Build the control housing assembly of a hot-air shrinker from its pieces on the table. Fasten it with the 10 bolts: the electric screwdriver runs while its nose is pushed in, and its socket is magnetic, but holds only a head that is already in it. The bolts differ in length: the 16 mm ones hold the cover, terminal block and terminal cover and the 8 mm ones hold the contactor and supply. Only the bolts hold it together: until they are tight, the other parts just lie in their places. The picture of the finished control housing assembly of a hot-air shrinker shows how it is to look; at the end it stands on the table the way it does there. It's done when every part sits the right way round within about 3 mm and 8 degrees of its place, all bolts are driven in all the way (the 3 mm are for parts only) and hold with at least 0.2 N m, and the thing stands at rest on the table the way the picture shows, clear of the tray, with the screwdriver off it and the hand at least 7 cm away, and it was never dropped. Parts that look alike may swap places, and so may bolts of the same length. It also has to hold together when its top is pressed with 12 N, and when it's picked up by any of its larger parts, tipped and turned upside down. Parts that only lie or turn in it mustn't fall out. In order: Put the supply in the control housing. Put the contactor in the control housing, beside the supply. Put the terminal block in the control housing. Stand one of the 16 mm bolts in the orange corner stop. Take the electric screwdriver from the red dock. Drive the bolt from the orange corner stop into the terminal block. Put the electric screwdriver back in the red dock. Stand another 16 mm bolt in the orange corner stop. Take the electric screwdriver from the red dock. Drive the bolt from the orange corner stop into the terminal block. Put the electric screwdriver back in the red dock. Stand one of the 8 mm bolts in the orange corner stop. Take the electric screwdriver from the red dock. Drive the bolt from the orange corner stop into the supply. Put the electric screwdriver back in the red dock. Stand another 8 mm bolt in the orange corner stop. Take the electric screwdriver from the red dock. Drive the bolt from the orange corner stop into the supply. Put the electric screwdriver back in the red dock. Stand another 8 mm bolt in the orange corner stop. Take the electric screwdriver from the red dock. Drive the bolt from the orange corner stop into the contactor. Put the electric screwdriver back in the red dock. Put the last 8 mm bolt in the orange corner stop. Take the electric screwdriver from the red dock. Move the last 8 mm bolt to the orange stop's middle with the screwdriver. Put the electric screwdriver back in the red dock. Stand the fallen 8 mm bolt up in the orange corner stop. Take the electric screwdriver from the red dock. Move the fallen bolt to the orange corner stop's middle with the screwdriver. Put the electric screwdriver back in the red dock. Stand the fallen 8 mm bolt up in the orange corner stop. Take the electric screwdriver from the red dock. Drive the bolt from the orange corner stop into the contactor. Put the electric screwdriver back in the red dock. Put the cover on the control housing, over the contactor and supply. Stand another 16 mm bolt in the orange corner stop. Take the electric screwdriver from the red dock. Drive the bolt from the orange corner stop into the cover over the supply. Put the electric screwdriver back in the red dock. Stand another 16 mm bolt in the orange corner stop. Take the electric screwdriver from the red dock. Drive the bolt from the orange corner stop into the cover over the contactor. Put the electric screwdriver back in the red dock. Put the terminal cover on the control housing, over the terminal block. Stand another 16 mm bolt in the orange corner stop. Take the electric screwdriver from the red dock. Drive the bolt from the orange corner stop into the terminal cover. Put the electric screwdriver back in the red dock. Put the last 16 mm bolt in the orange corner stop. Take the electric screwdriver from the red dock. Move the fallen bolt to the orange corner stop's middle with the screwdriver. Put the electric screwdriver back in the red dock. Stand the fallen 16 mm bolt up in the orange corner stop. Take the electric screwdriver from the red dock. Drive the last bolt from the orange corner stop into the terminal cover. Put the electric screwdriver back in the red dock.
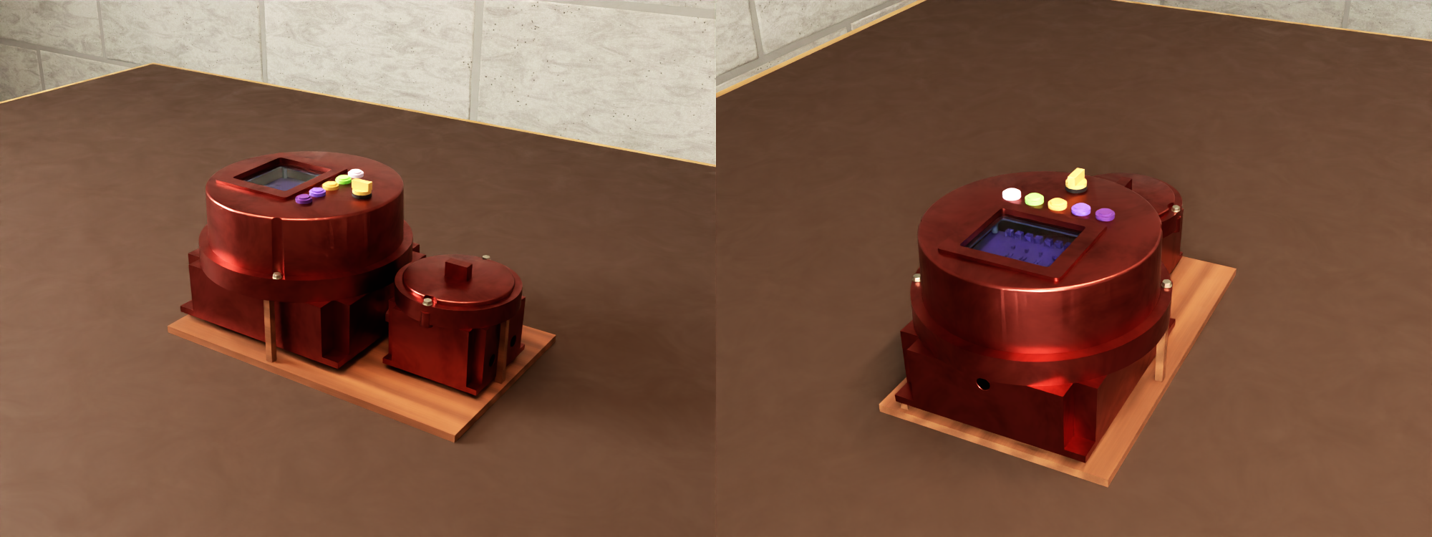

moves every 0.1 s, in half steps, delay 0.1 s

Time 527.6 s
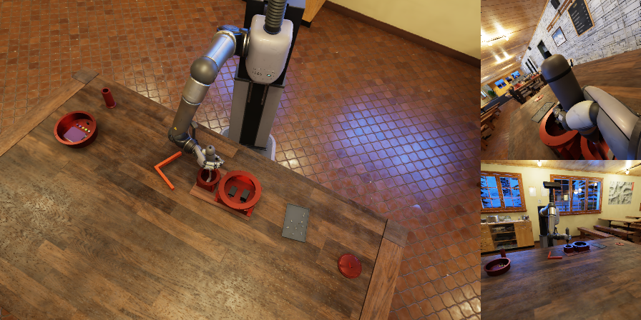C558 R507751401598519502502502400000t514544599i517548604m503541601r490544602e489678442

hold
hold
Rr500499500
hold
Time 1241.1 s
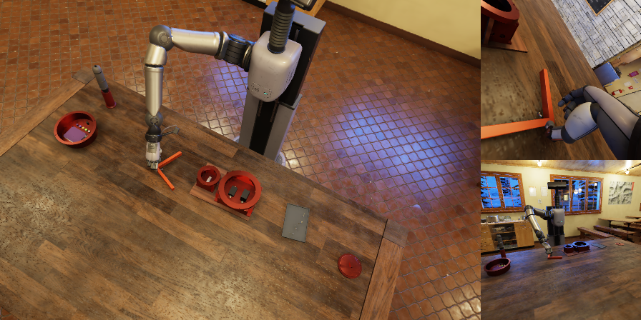C558 R442781410500600497492497400034t514512603i514572605m504545589r491534576e450682483

Rt499489498i502507498m500525503r499539507
Rm500512500r500516499
Rt499498500r500508498
hold
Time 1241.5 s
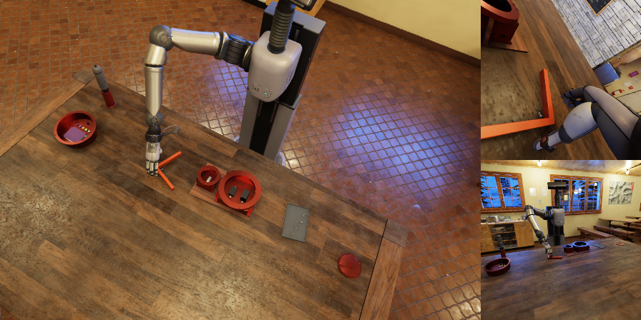C558 R442781410500600497492497400081t513490603i517589604m503587605r489586603e450682483

hold
hold
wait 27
R501494502500496500500
R499492506501492497500
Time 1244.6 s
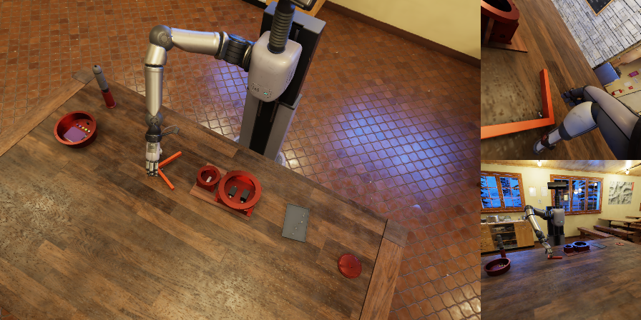C558 R442781410500600497492497400081t513489603i517589604m503589605r490590602e450682483

R497488514500484496500
R494486520501476490500t500501500i500499500m500499500r500499500
R492482526502468487500
R490480530502462487500i500499501r500499500
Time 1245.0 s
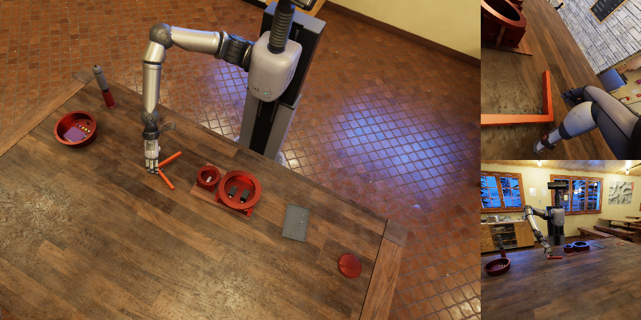C558 R441779413504600497503497400081t513489603i517589604m503589605r490589602e449682486

R490478532503460486500
R492478536503460486500t500501501i500499501m500499500r500499500
R493478537505460485500
R494480539505458485500i500499500r500499500
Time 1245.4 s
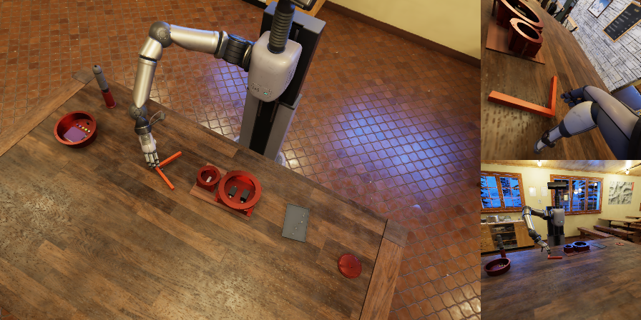C558 R439775419513599501527497404081t513491603i517588605m503588605r490588602e448683489

R495480538508458486500t500501500m500499500
R498480539508458486500i500499500r500499500
R500482542509460488500
R502484546509460488500m500499500r500499500
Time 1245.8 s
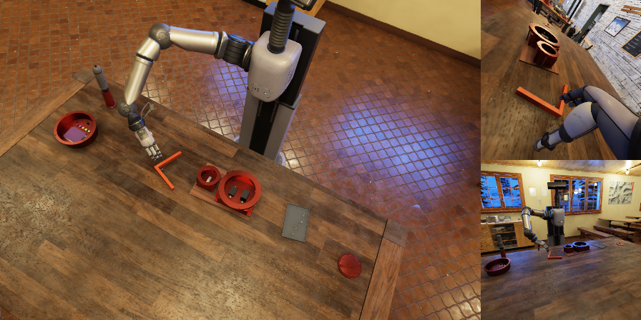C558 R439772426521597509551497414080t513492604i517583606m503587605r490587602e448685489

R502486546511460488500
R502486546511458488500t500501500i501503499m500499500r500499500
R502486546513458490500t500501501m500499500
R504488549513458490500i500502499m500499500r500499500
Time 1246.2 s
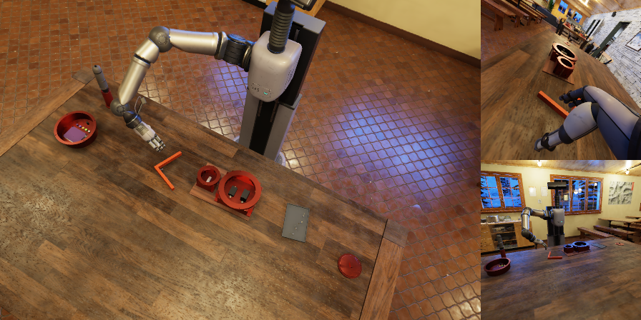C558 R439769435524595520570497429079t513493604i517583606m503586605r490586602e448686487

R504488549514460492500
R504488549514460492500t500501500i500503499m500499500r500499500
R501488547515460493500t500505501m500498500
R500488545515458493500t500509502i500502500m500497501r500499500
